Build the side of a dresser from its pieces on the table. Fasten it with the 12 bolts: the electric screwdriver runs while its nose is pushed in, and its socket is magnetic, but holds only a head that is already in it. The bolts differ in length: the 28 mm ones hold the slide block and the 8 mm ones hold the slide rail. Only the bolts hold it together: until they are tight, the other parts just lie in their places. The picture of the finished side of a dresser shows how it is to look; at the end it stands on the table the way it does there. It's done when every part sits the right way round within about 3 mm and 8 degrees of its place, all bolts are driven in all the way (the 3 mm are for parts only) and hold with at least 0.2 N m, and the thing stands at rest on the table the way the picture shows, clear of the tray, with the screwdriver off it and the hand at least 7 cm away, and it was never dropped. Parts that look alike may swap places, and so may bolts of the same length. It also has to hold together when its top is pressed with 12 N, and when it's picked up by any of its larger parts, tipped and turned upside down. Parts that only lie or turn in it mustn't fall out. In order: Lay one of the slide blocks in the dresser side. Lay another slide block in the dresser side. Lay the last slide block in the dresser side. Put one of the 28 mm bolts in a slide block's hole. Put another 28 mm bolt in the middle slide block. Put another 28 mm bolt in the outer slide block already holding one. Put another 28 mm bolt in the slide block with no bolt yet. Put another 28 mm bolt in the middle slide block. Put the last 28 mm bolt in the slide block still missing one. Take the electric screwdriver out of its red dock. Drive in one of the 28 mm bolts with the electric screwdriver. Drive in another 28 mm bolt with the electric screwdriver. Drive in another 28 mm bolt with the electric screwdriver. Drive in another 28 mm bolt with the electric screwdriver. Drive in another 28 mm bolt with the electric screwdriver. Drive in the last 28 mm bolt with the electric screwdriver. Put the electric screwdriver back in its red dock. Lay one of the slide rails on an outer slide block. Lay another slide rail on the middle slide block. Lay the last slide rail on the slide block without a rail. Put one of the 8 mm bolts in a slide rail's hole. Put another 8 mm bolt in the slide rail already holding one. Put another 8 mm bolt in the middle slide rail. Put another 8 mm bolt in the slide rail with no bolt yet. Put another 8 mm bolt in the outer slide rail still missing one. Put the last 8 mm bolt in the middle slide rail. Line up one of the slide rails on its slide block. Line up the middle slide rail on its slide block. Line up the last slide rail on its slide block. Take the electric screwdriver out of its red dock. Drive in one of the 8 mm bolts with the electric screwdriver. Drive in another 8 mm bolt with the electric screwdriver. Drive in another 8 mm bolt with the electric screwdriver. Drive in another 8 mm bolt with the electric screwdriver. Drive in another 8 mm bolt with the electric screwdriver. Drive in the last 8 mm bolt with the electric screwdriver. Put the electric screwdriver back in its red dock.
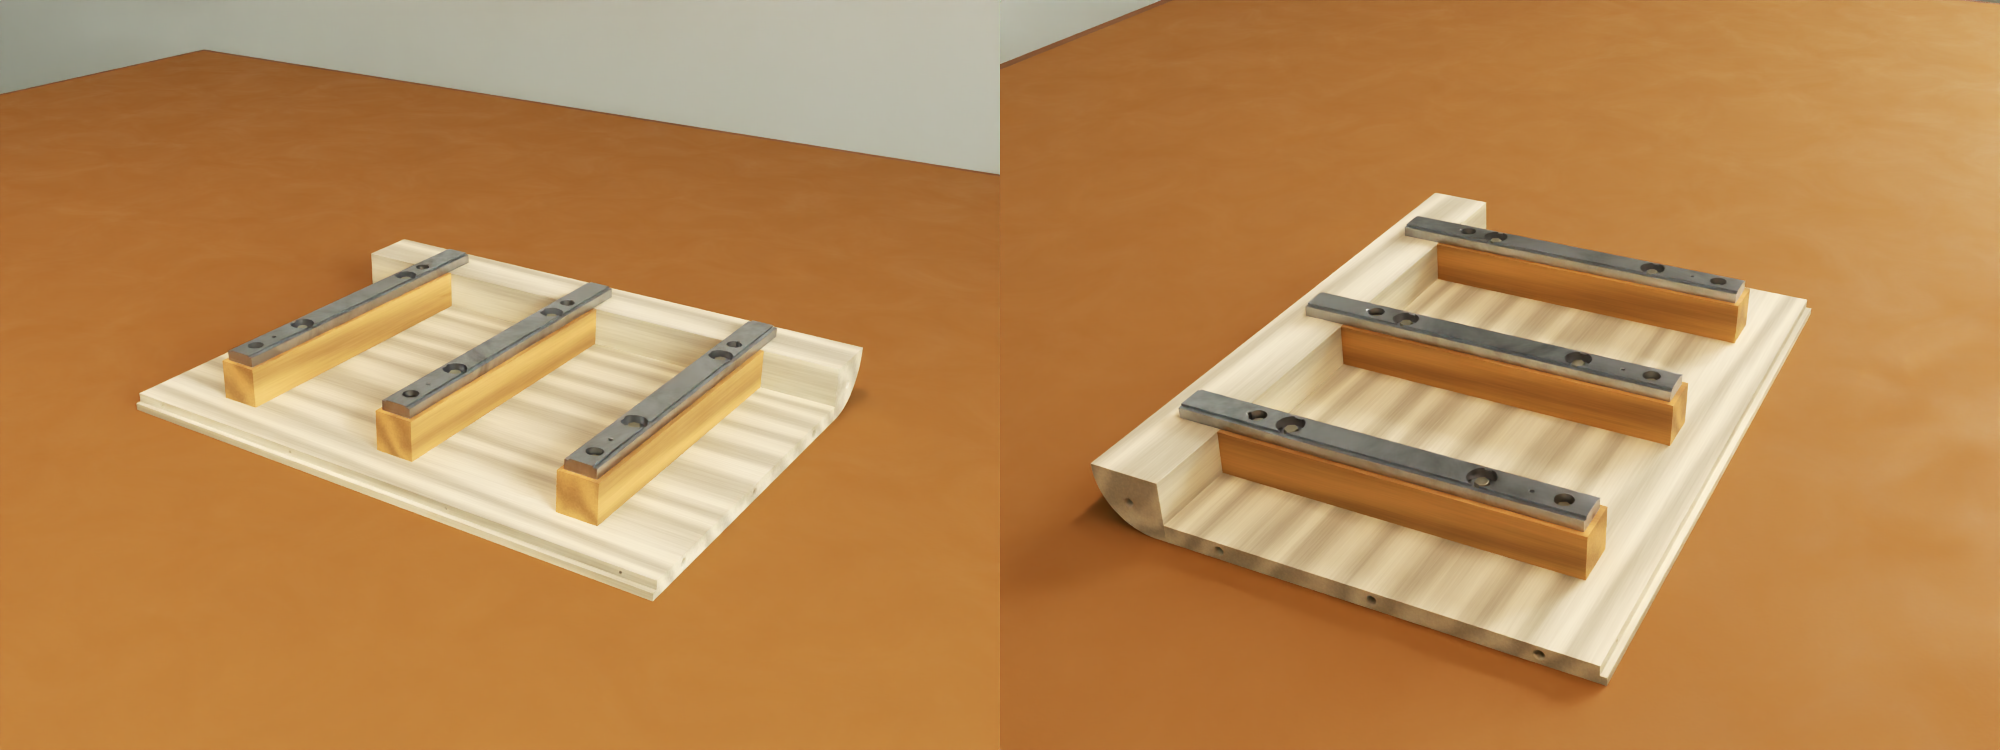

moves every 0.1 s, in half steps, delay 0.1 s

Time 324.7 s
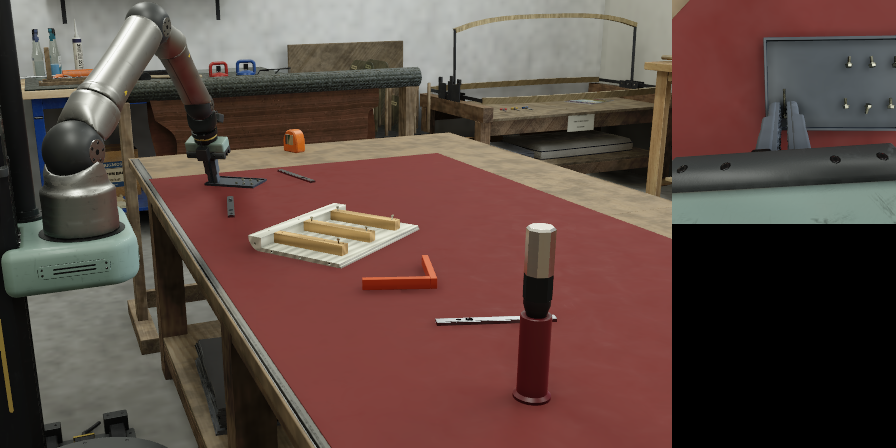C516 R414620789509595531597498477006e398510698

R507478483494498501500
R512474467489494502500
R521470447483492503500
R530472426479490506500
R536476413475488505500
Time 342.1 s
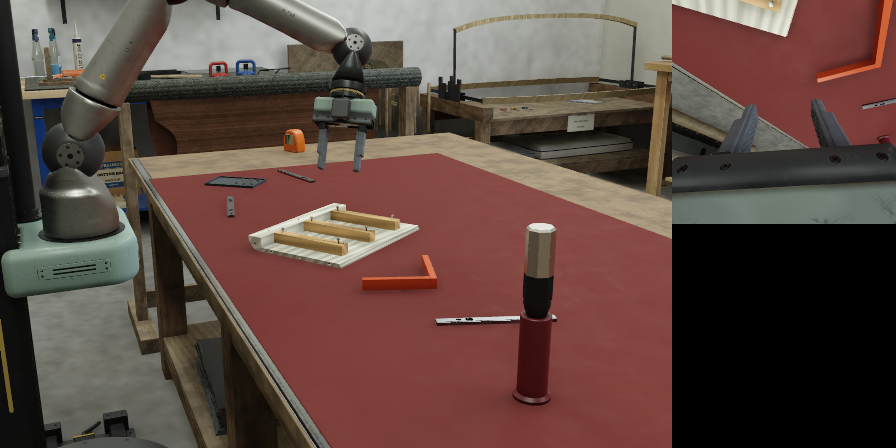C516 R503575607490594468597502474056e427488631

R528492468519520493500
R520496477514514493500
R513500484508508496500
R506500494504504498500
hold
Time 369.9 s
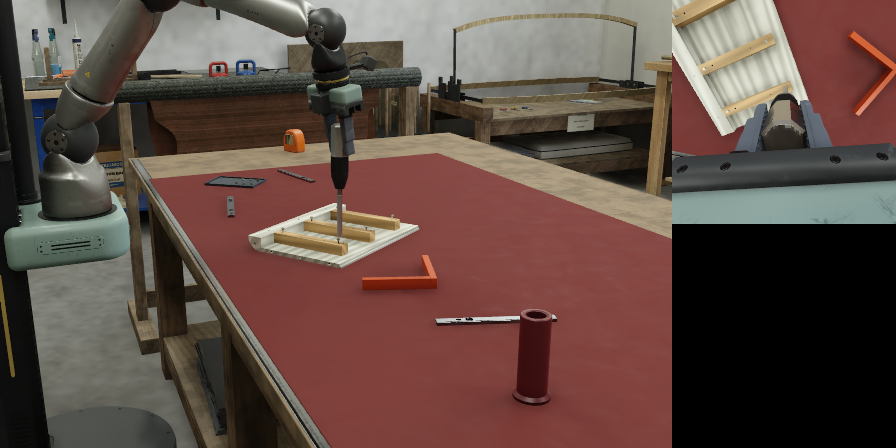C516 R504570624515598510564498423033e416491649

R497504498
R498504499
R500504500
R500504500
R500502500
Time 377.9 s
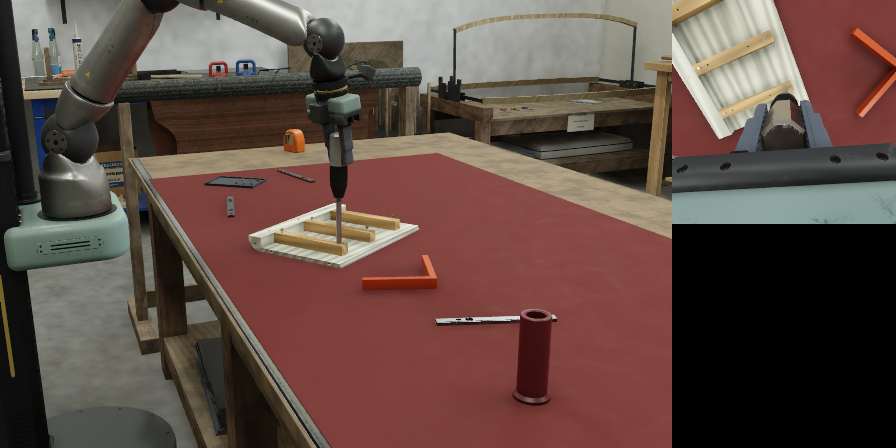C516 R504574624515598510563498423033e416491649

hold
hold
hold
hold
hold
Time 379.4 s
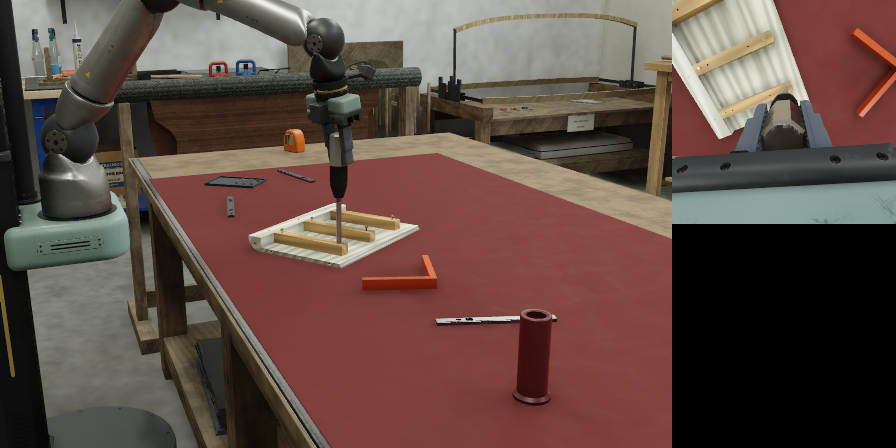C516 R504574624515598510563498423033e416491649

hold
hold
hold
hold
hold
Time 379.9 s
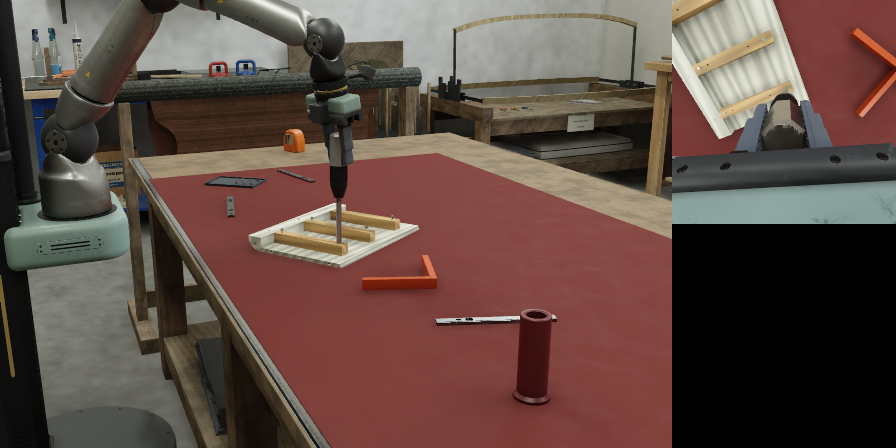C516 R504574624515598510563498423033e416491649

hold
hold
hold
hold
hold
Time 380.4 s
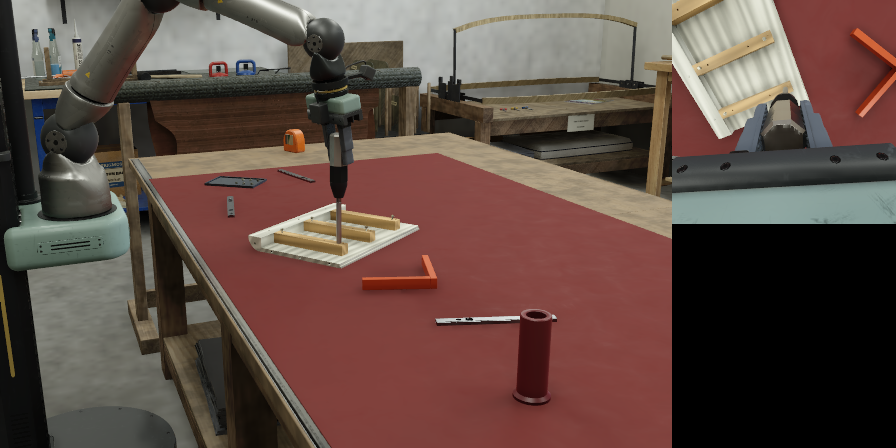C516 R504574624515598510563498423033e416491649

R500508500
R499504497501500498500
R496500495502500497500
R488500489506500492500
R481502485509500487500
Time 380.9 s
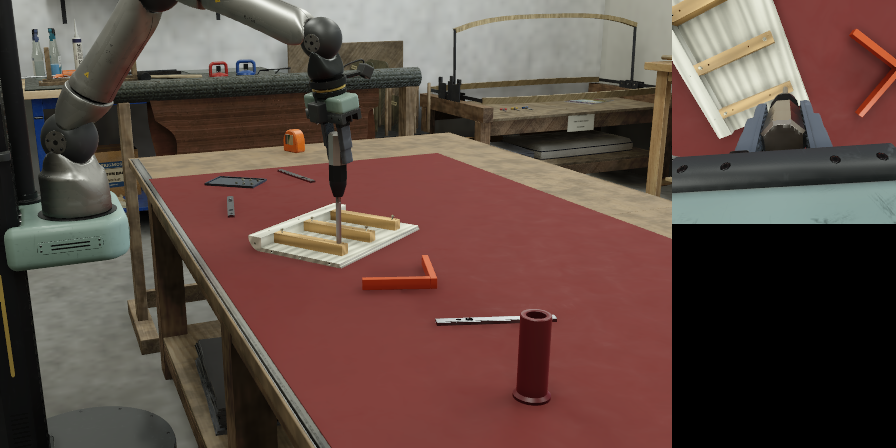C516 R503573623518598512563498423033e414490648

R477502480513500484500
R476504479513500484500
R476504479513500484500
R474506481511500483500
R476508482513500484500
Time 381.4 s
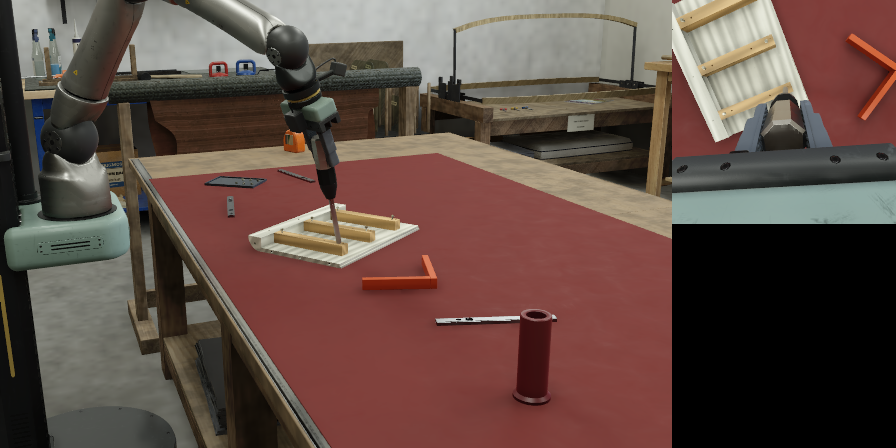C516 R496573618534591525563498422032e405486642

R476508479513500484500
R477510480513500484500
R478508483512500486500
R483504486507500490500
R487496491503500495500
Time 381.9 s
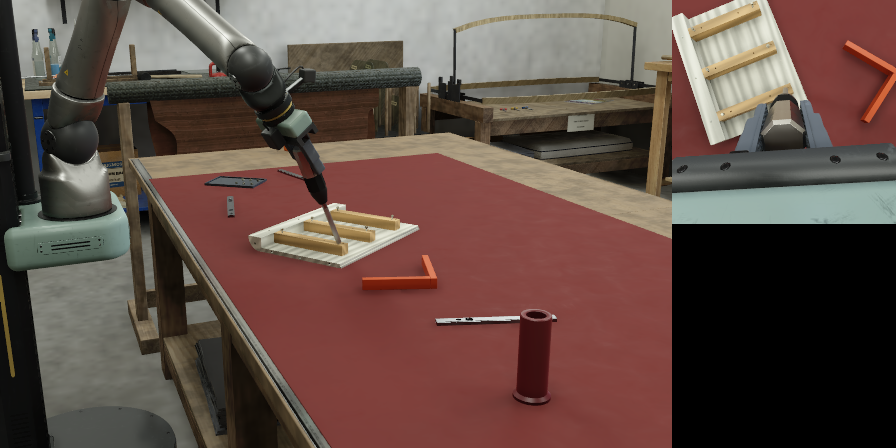C516 R490575613547581535563497422033e399484636

R495482497500502500500
R506470509497502505500
R524460528493504510500
R542456545489506512500
R557462559487508516500
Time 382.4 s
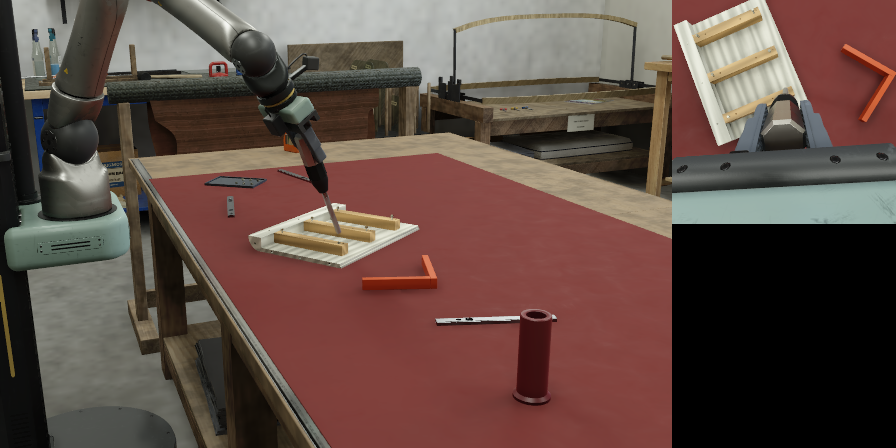C516 R495567618543585530561498420033e399483641

R564472566485510519500
R568484571486510522500
R568490574486510522500
R565500572487510520500
R559512566488508518500
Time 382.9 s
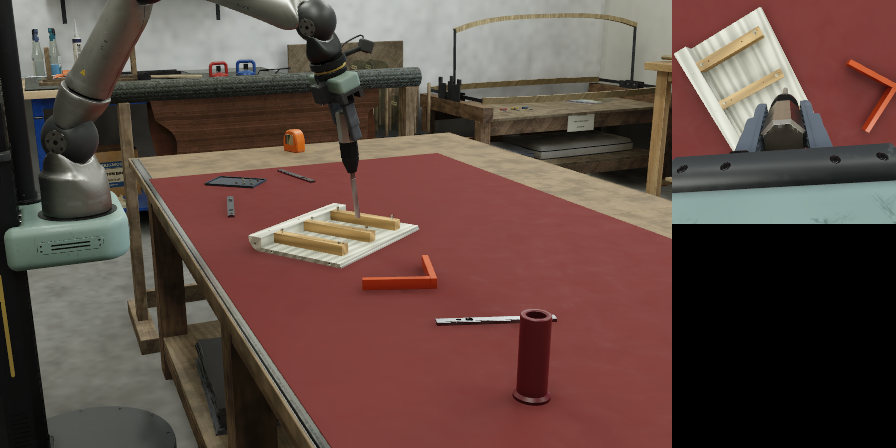C516 R513564637526596514553498415033e414489652

R547520553490506515500
R532524535493506510500
R515518517
R507510504
hold
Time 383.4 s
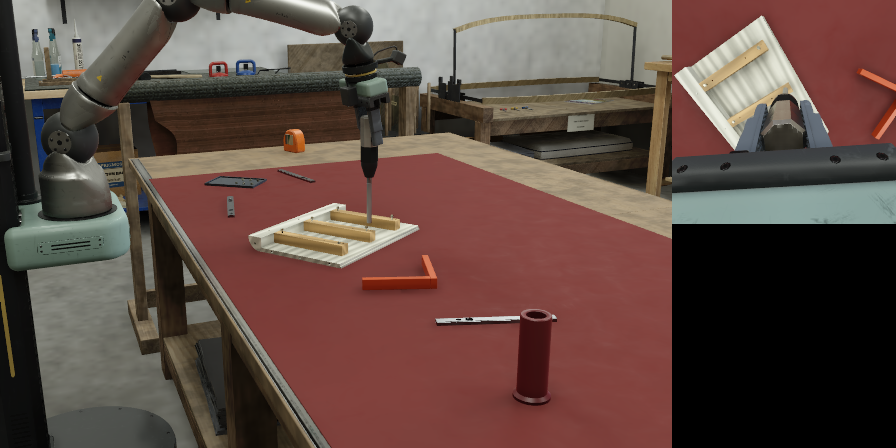C516 R521569645518598508550498413033e424496656

hold
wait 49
R497498501
R496498499
R494500498
R492502497
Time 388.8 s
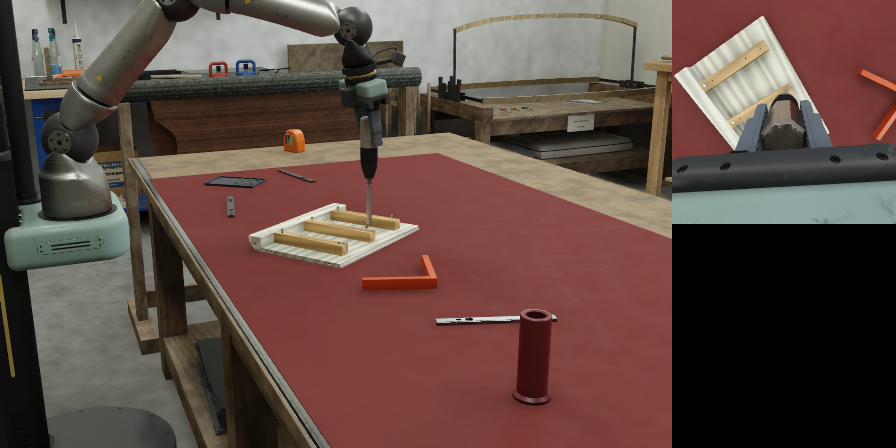C516 R520570645519598508550498414033e423496656

R491502496
R495502497
R498504499499500502500
R497504501
R497504501
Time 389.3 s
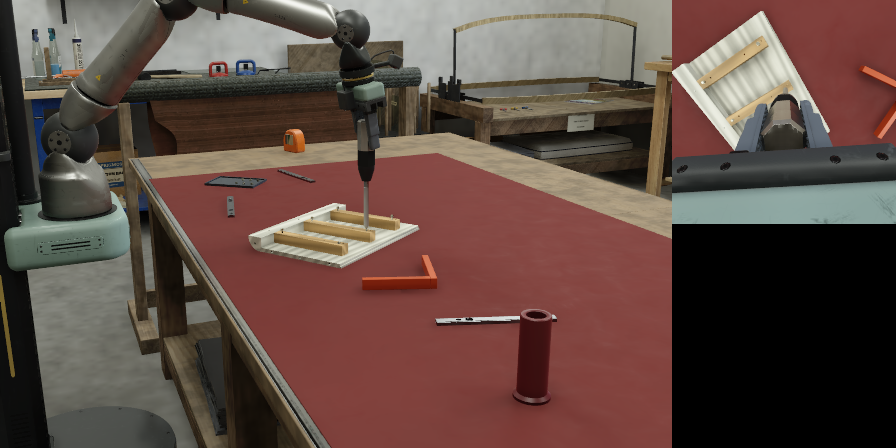C516 R519571645518598508550498414033e422495656

hold
R501506498
R501508498
R500510500
R499510502
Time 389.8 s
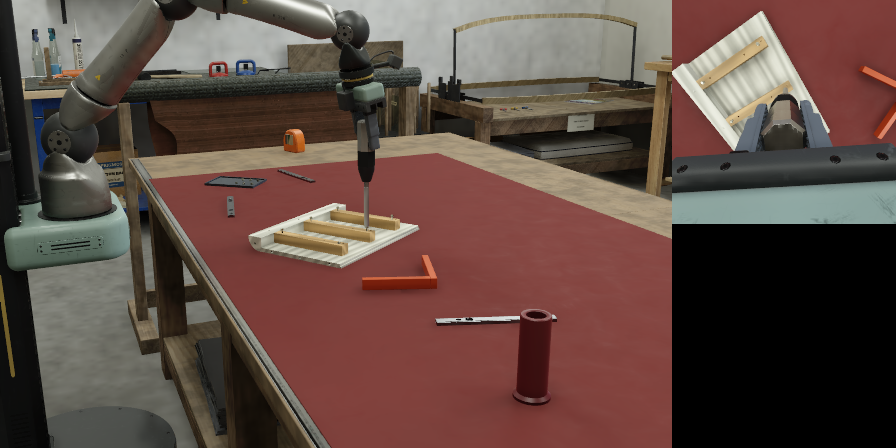C516 R519571645519598508550498414033e422495656

R500512500
hold
R501512498
hold
R503514502
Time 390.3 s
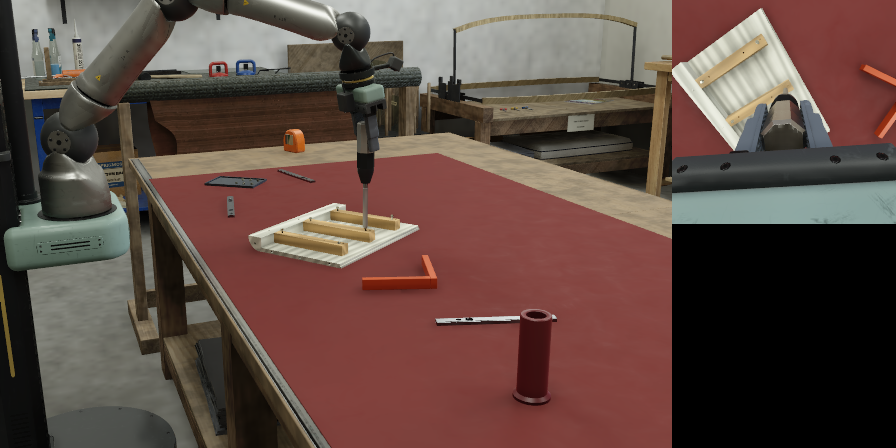C516 R519572645518598508550498414033e423496656

R498508499
R498508499
hold
R500510500
hold
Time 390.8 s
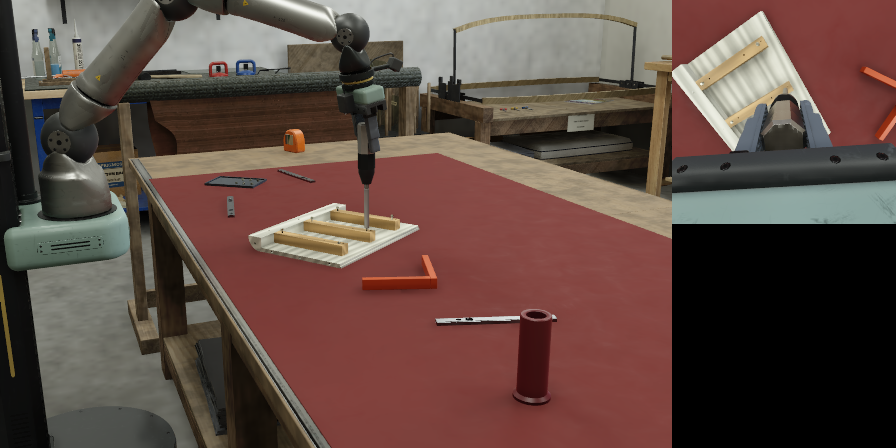C516 R519572645519598508550498414033e423495656

hold
R498510499
hold
hold
R501510498
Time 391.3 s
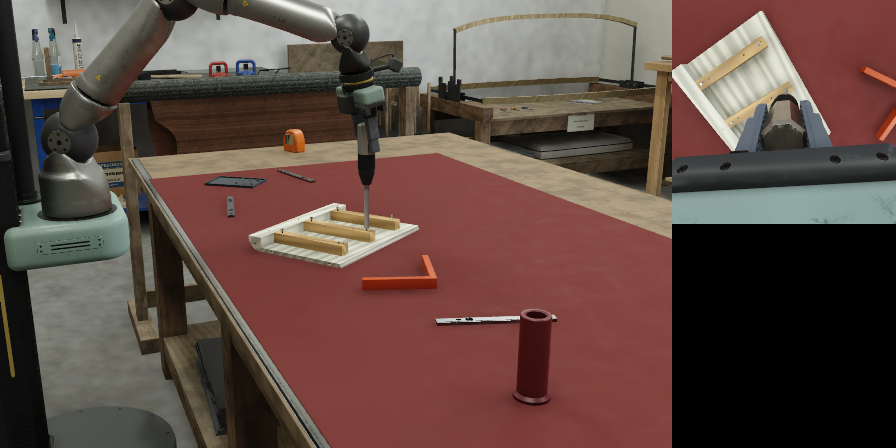C516 R519572645519598508550498414033e423495656

R501512498
hold
hold
R498512499
hold
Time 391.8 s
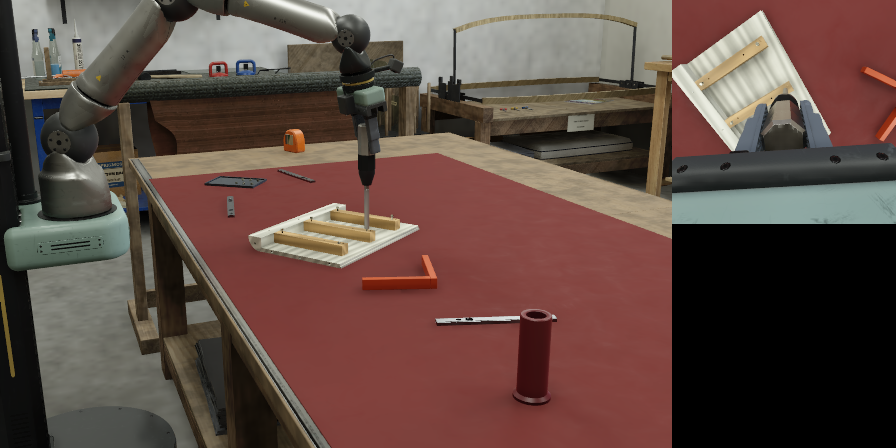C516 R519573645519598508550498414033e423496656

hold
hold
R500512500
hold
R500514500
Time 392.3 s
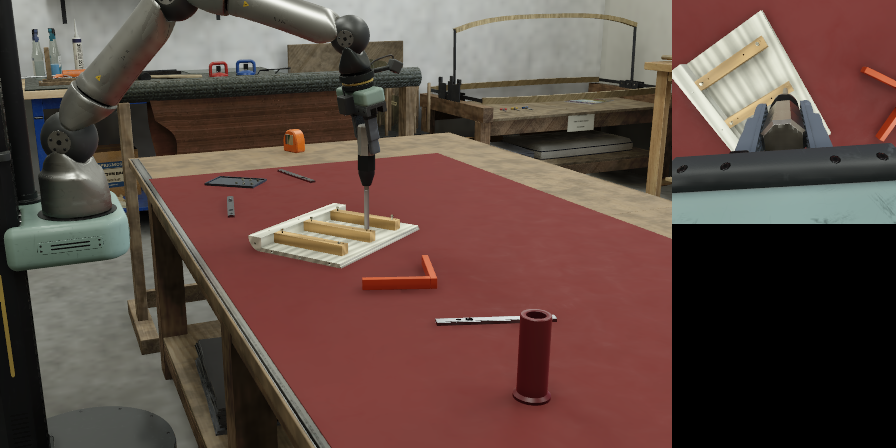C516 R519573645519598508550498414033e423496656

hold
hold
R501514498
hold
R500516500
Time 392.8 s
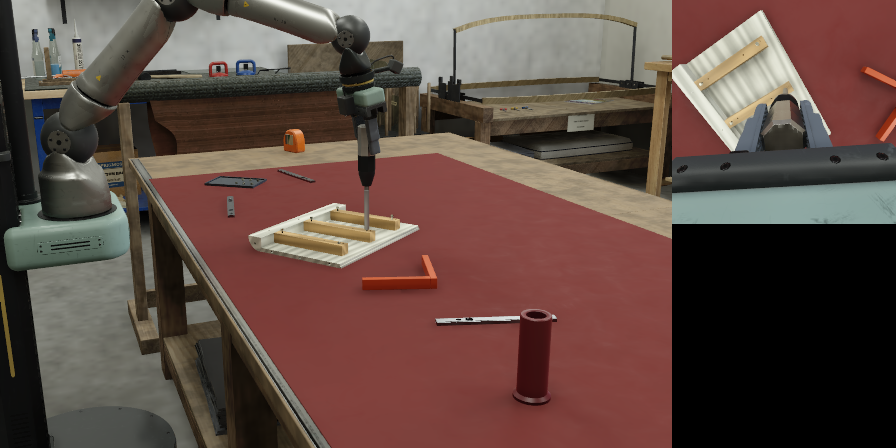C516 R519573645518598508550498414033e423496656

hold
hold
R499516497
hold
R500516500
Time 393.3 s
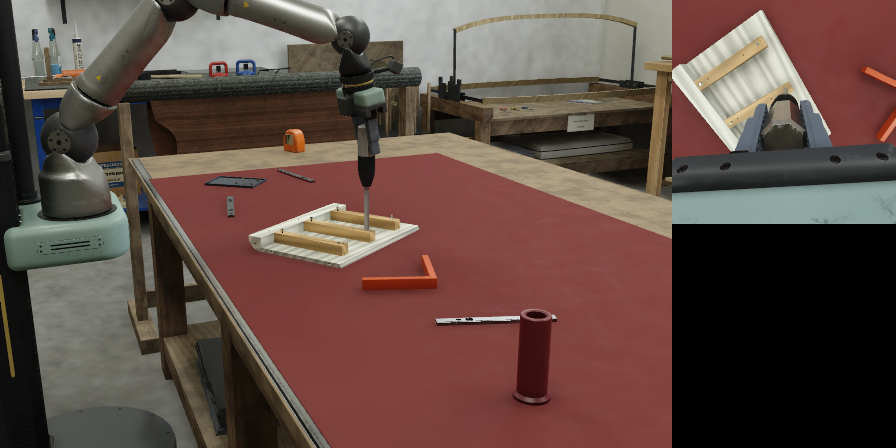C516 R519573645519598508550498414033e423496656

R500516500
hold
hold
hold
hold
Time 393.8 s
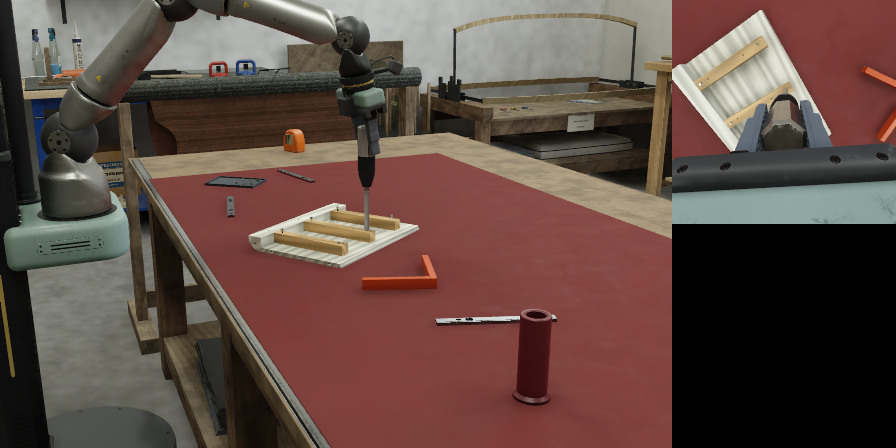C516 R519574645519598508550498414033e423496656

hold
hold
hold
hold
hold
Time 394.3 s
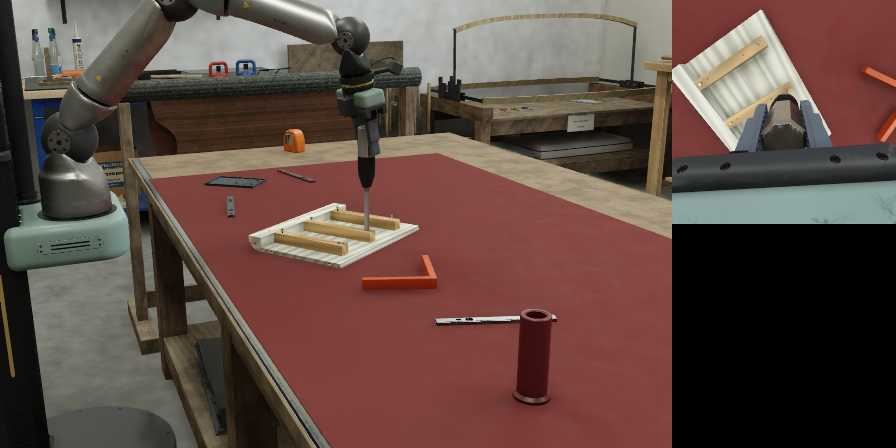C516 R519574645519598508550498414033e423496656

hold
hold
hold
hold
hold
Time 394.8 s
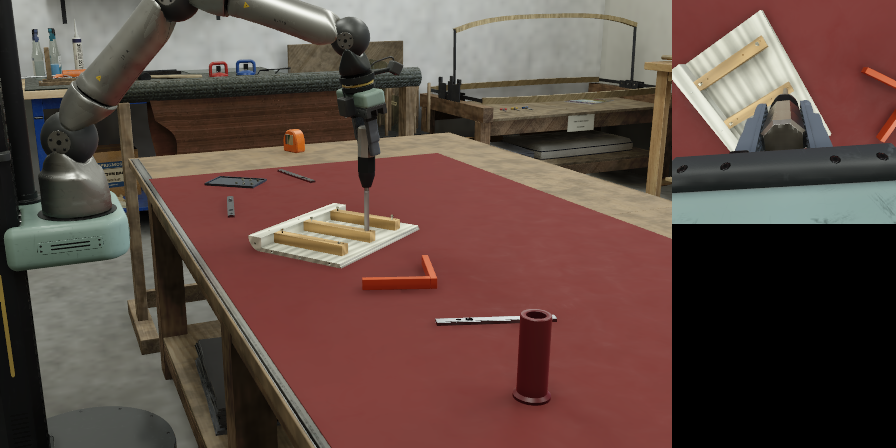C516 R519574645519598508550498414033e423496656

hold
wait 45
R498508499500500500500
R495502497501500498500
R490500493503500495500
R482502491506500492500
